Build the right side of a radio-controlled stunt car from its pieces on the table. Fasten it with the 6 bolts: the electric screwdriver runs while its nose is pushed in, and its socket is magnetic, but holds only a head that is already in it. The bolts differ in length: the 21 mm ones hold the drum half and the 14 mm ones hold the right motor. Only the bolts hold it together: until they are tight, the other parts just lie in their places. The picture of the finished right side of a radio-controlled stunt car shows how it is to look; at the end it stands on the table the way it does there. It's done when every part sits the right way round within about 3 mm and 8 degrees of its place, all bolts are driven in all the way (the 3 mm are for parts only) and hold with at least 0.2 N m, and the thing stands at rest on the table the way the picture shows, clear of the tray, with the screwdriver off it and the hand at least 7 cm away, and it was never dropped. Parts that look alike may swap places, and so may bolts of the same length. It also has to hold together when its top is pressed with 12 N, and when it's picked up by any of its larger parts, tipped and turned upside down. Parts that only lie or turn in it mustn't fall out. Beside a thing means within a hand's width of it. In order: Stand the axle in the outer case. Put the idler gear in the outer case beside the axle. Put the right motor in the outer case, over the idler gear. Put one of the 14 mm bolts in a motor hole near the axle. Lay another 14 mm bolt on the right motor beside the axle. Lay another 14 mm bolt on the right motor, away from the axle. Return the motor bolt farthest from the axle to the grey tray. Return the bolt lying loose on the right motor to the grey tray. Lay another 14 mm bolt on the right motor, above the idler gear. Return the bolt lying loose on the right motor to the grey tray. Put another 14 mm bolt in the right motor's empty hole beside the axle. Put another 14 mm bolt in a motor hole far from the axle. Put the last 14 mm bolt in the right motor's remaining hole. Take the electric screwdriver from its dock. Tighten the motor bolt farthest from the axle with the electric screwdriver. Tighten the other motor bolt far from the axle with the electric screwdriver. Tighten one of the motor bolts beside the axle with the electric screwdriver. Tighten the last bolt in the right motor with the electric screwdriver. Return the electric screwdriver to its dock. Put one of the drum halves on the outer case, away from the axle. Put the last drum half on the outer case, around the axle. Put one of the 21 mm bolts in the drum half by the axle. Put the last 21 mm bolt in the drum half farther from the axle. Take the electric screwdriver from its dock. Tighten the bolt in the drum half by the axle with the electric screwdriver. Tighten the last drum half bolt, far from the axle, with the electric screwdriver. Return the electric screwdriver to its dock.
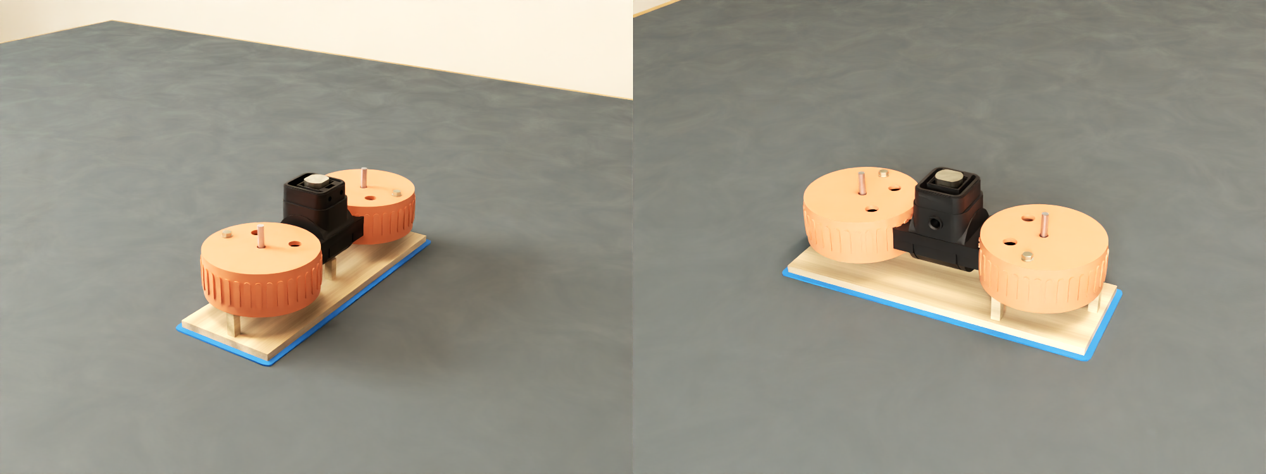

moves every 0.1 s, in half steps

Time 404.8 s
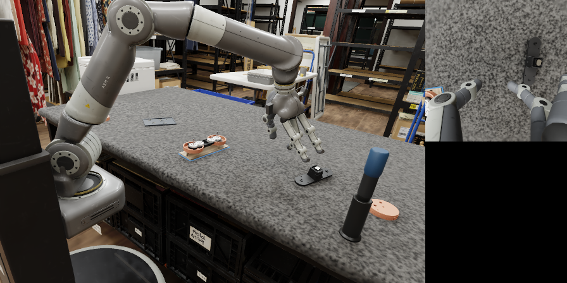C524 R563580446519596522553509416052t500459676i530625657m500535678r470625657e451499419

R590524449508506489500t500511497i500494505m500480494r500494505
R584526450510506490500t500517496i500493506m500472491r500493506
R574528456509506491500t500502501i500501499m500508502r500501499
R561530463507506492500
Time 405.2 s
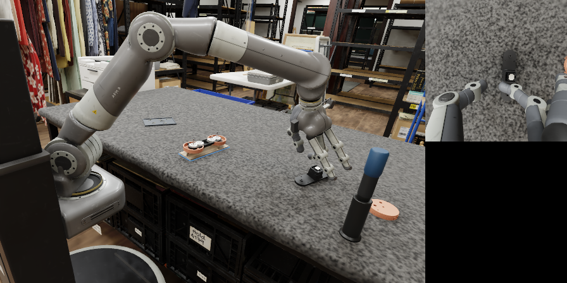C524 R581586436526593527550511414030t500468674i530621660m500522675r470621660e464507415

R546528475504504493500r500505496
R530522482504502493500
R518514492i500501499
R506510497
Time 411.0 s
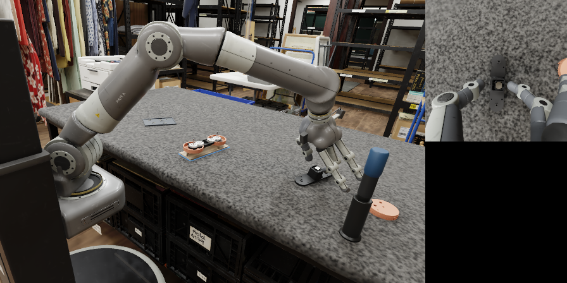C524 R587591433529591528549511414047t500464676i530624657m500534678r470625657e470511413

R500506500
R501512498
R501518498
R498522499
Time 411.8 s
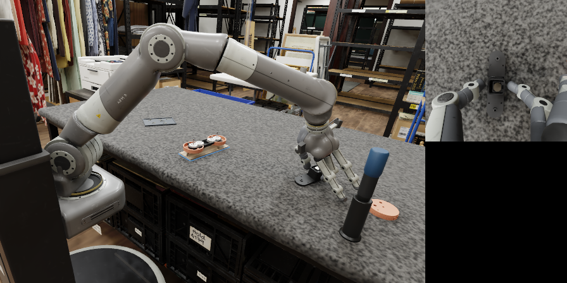C524 R587599432530591528549510413047t500464676i530624657m500534678r470625657e471512413

R499508502
R500504500
R500502500
hold
hold
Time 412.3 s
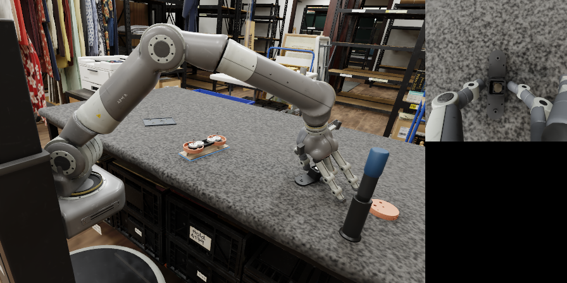C524 R587600433530591528549510413047t500464676i530624657m500534678r470625657e471512413

hold
Rt500501500
Rt500503499m500497499
Rt500510498i500495504m500486497r500497503
Rt500518495i500493506m500474492r500493506
Rt500521494i500492506m500471490r500491508
Rt500520494i500492506m500473490r500492506
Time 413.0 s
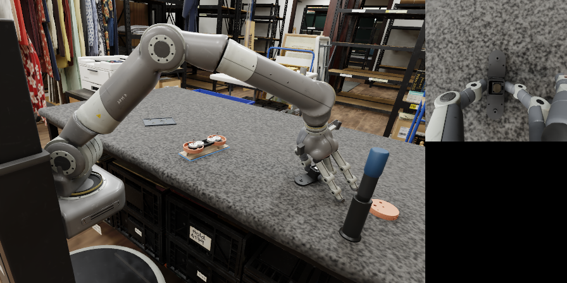C524 R587600433530591528549510413031t500471675i530618662m500525676r470619662e471512413

Rt500520493i500492506m500473489r500492506
Rt500523491i500492505m500468486r500492506
Ri500492505m500466485r500492505
Rt500525491i500492505m500463484r500492505
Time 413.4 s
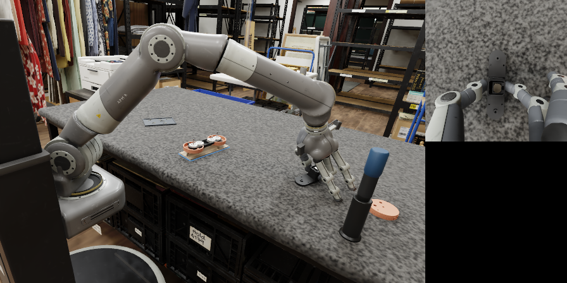C524 R587600432530591527549510413030t500472675i530608669m500525676r470612667e471512413

Ri500492505r500495504
Ri500492504r500492505
Ri500492504m500463483
Ri500494503r500494504
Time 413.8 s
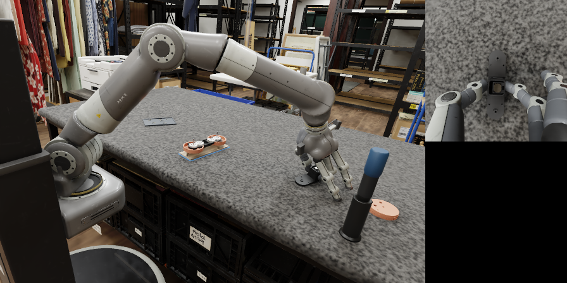C524 R587600432530592527549509413030t500472675i530599674m500525676r470609669e471512414

Ri500496502r500494504
Rr500494503
Rr500496502
Rr500495503
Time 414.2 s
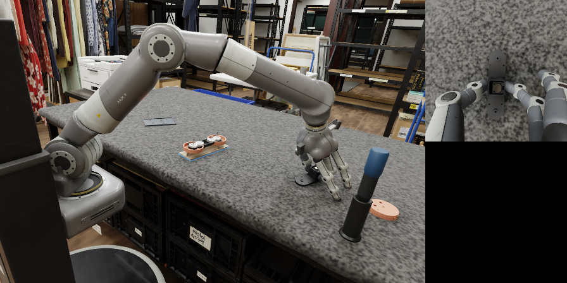C524 R587600432530592527549509413030t500472675i530595676m500525676r470609669e471512414

Rr500492505
hold
Rr500493504
hold
hold
Rr500493504
hold
hold
hold
hold
Rr500492504
hold
Rr500492505
Rr500492505
hold
Rr500493504
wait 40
R499500502
hold
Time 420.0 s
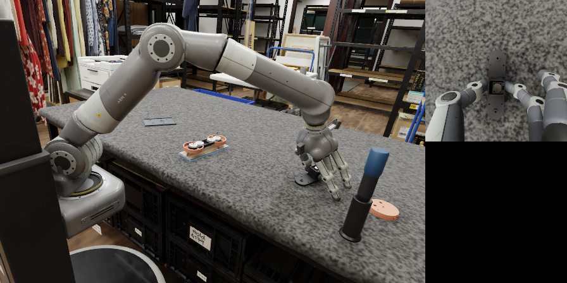C524 R587599432530592526549509413030t500472675i530595676m500525676r470607671e470512414

R502498501
R502492501504498500500
R498486504
R491480504500492500500r500495502
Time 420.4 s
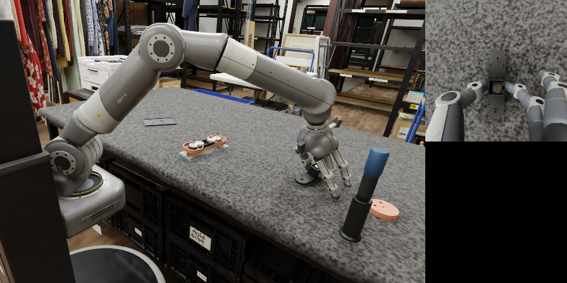C524 R587598433530591528550510414030t500472675i530595676m500525676r470602674e470512413

R484478505498482499500r500497501
R475476509498472499500r500497501e489490483
R467478514496462498500r500496502
R457482520496452498500
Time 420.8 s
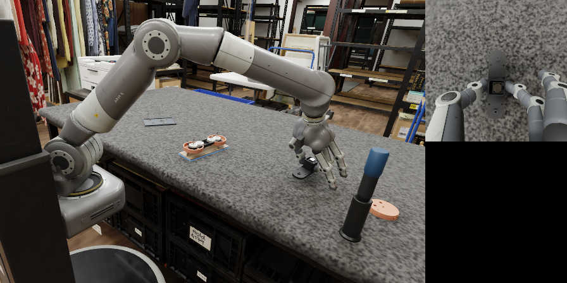C524 R581593435525592532566507426030t500472675i530595676m500525676r470597675e468509411

R450488525495442497500
R447490526496438495500
R444492527496438495500
R444492527496436495500
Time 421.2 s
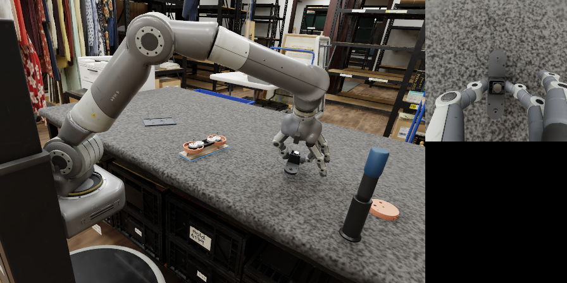C524 R570591441513592537593502463030t500472675i530595676m500525676r470595676e464507408

R444490527498436495500
R443490528498436495500
R442490530498436495500
R444492531498436495500
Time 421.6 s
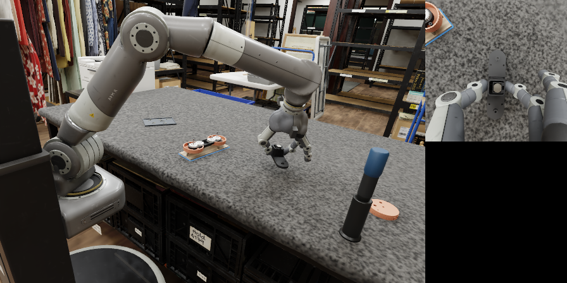C524 R557589447499592538599496511030t500472675i530595676m500525676r470595676e461505407

R446492527501438494500
R444490527501438494500m500462482
R444490527503436495500e494498494
R445492529503436495500
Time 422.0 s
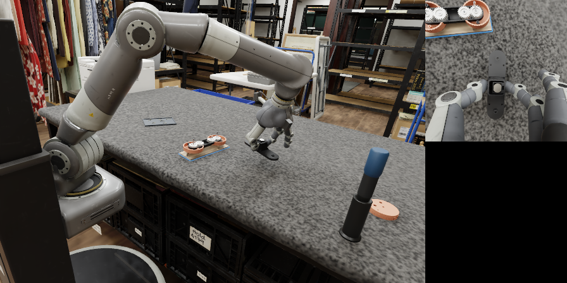C524 R544587453487592536582490556030t500472675i530595676m500525676r470595676e459503407

R445494529503438495500
R442492530505438496500
R444490527505438496500
R445488525505436498500
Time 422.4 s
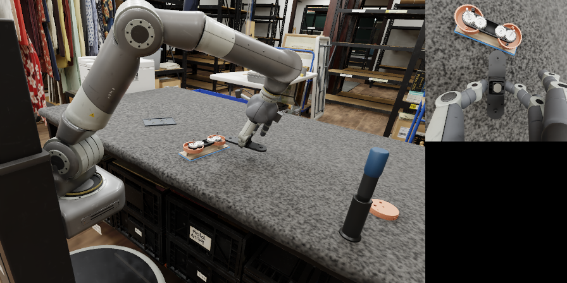C524 R532585459475592530546484587030t500472675i530595676m500525676r470595676e457502408

R443488528505436498500
R445490529505438498500
R444488531507438499500
R443488533507436499500
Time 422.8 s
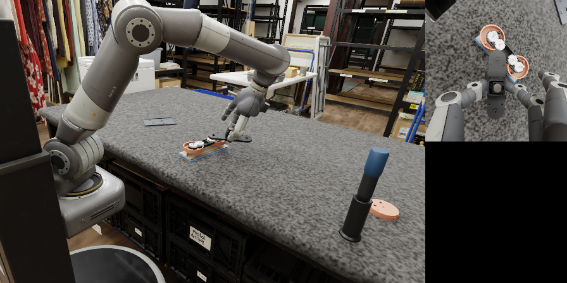C524 R519583466465591520499478598030t500472675i530595676m500525676r470595676e456501410

R442490532506436501500e502500508
R444494531505440503500
R451496528505444503500
R456502526505450503500
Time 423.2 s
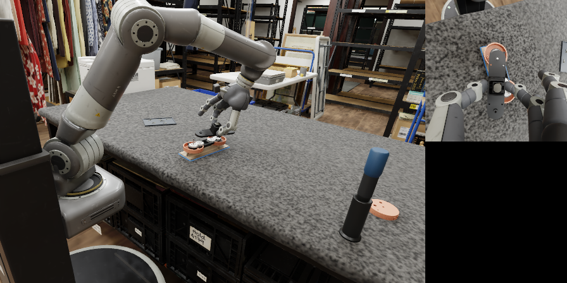C524 R507581472458591506455474586030t500472675i530595676m500525676r470595676e456501412

R462508520505458503500
R472512514504470502500
R481512510502480501500
R490510506501488503500
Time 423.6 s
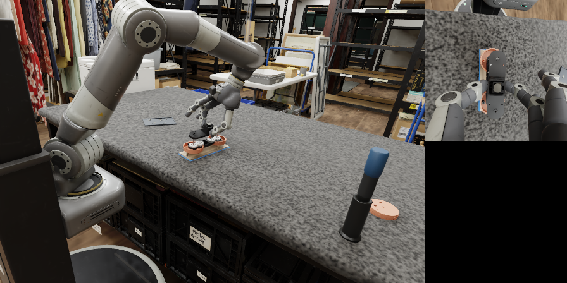C524 R500583476457590498436471571030t500472675i530595676m500525676r470595676e456501414

R498510504
R502506501
R500502500
hold
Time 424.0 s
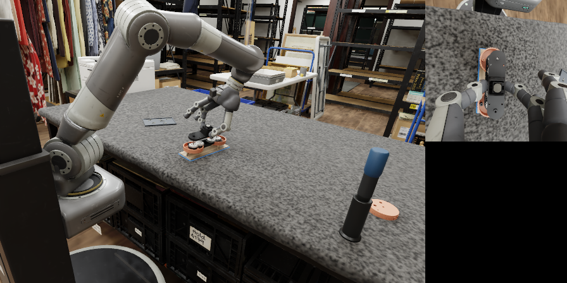C524 R500585476456590497435470570030t500472675i530595676m500525676r470595676e457502414

hold
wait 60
R500500500498500499500
R500500500499500497500
R500502500499500497500t500524491
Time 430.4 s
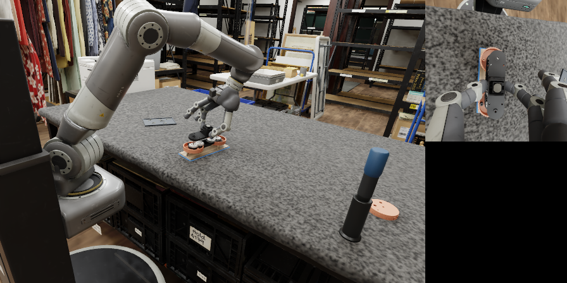C524 R500585476457590497434471570030t500472675i530595676m500525676r470595676e457502414

R498504499
R498506499499500497500
R501504498
R500502500
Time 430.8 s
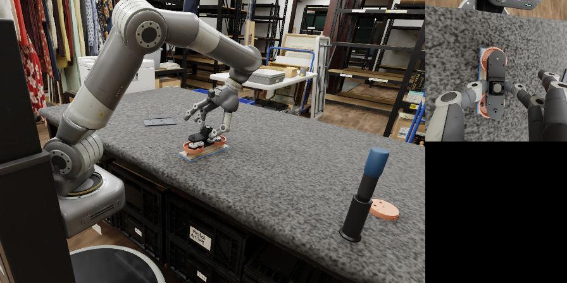C524 R500586476458591496434473570030t500472675i530595676m500525676r470595676e456501414

hold
R500502500
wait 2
R499500502m500462481
hold
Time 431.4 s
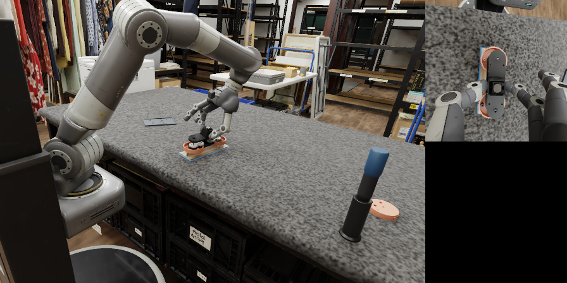C524 R500587476458591496434473570030t500472675i530595676m500525676r470595676e456501414

R499500502
hold
R499500502
hold
hold
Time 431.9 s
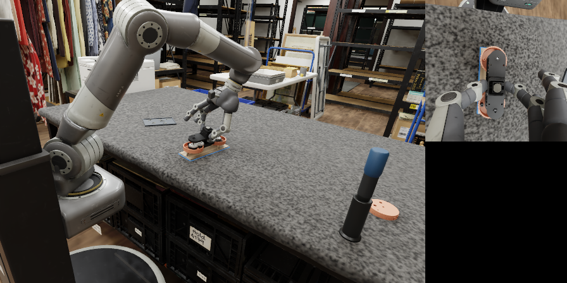C524 R500587476458591496434473570030t500472675i530595676m500525676r470595676e457502414

R499500502498500499500
R499500502496500495500
R499498502492500493500
R496498503490500490500
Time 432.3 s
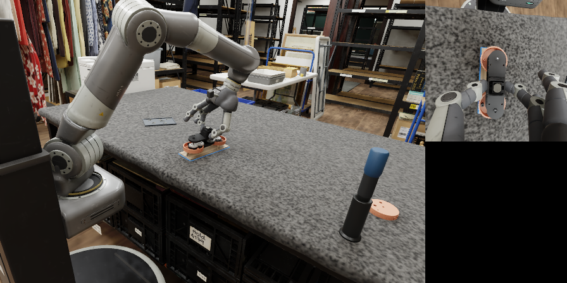C524 R500587476461592493434477571030t500472675i530595676m500525676r470595676e456501416

R496498503488500489500
R496498503488500489500
R498500504488500489500t500525490m500466484
R496500503488500489500
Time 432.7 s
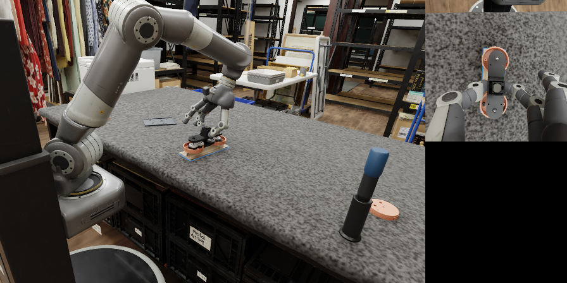C524 R499587477469594485432489573024t500474674i530595676m500522676r470595676e453500419

R496500503490500490500
R499500502492500493500t500523491m500465483
hold
R500500500
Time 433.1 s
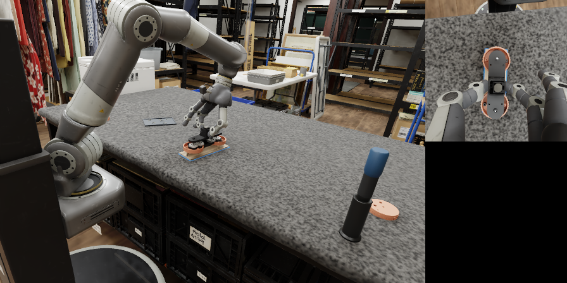C524 R499587477474594479432497573023t500475674i530595676m500522676r470595676e452499421

hold
Rt500524490m500464483
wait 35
Rm500463482
hold
hold
hold
hold
hold
hold
hold
hold
hold
Rt500524491
hold
hold
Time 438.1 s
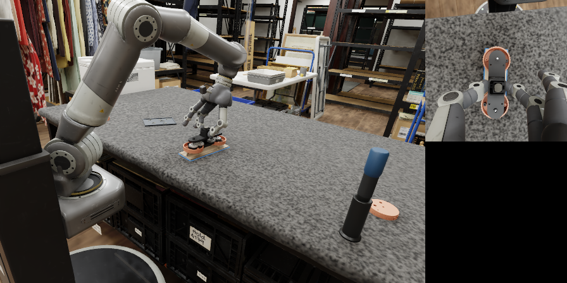C524 R499587477474594479432497573023t500476675i530595676m500522676r470595676e452499421

hold
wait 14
R500502500502500501500
R500502500504500502500
R501504498503500504500
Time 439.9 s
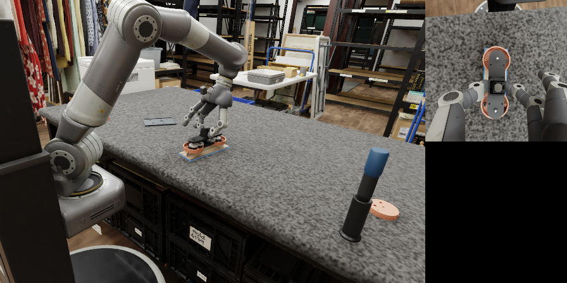C524 R499587477473594481432495573023t500476675i530595676m500523677r470595676e452499420

R501504498503500504500
R501504498503502504500t500525490
hold
R500500500502500501500t500525489
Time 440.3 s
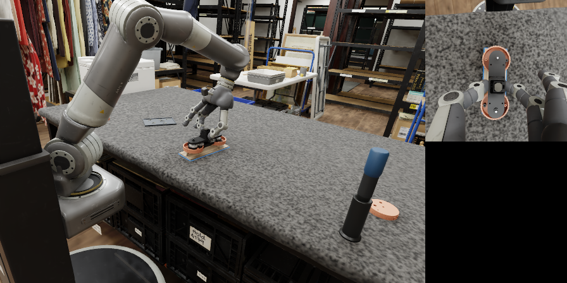C524 R500588477471594482433493574024t500476675i530595676m500523677r470595676e453500420

Rm500461481
Rt500526489
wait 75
R500500500497500501500
R502502501496500500500
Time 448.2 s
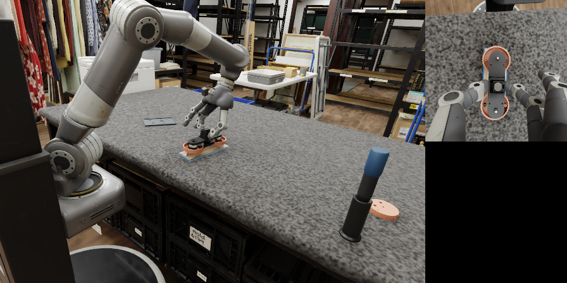C524 R500588477470594481433493574024t500476675i530595676m500523677r470595676e453500420

R502502501496500500500
R500500500496500500500
R500500500
hold
hold
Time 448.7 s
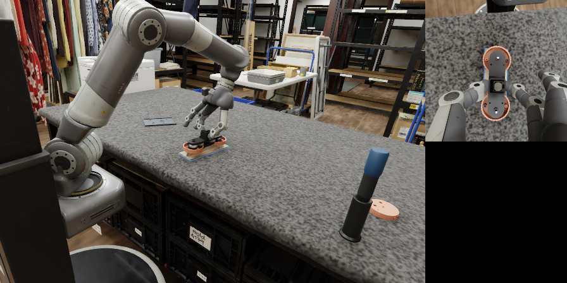C524 R500589477470593479433495574023t500476675i530595676m500523677r470595676e454501421

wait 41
Rt500525489
hold
hold
hold
hold
hold
hold
hold
hold
hold
hold
hold
hold
hold
hold
hold
hold
hold
R500500500
hold
R500502500
hold
R500500500502500501500
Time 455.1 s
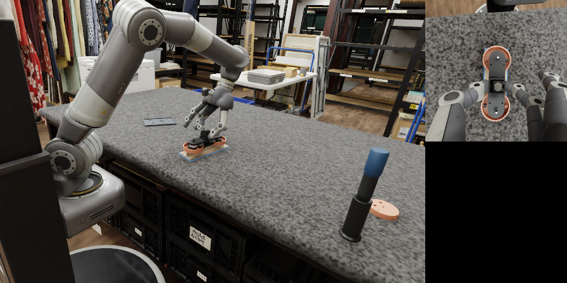C524 R500589477470593479433495574023t500476675i530595676m500523677r470595676e454501421

R500500500504500502500
R501500498504500502500
hold
R500500500498500499500
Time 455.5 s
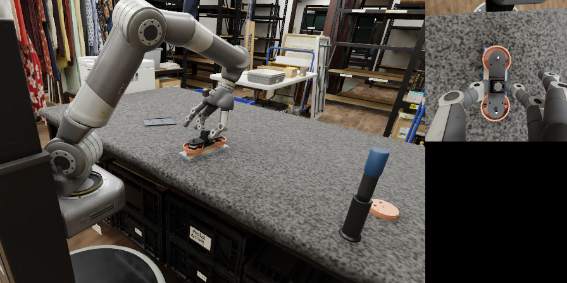C524 R500589477469593481433493574023t500476675i530595676m500523677r470595676e455501420

R497502501496500495500
R497502501494500494500
hold
R500500500502500501500
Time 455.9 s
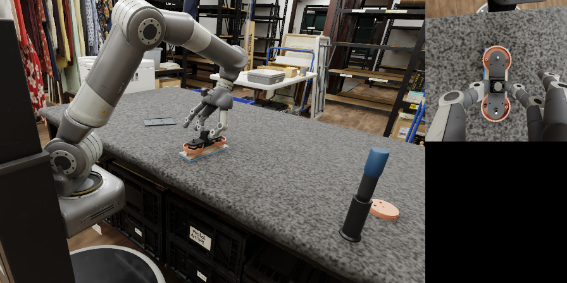C524 R500589477472593478433497574023t500476675i530595676m500523677r470595676e454500421

R501500498506500506500
hold
R502502501
hold
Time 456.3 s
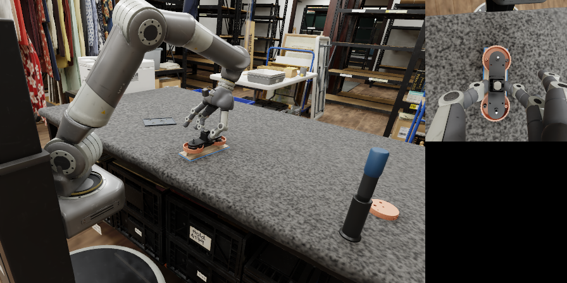C524 R500589477470593481433493574023t500476675i530595676m500522677r470595676e455501420

R499504502496500495500
hold
hold
R500504500
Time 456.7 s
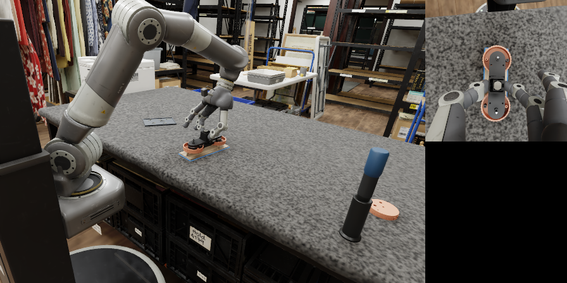C524 R500589477471593479433496574023t500476675i530595676m500523677r470595676e454500421

R500504500502500501500
R500506500
hold
hold
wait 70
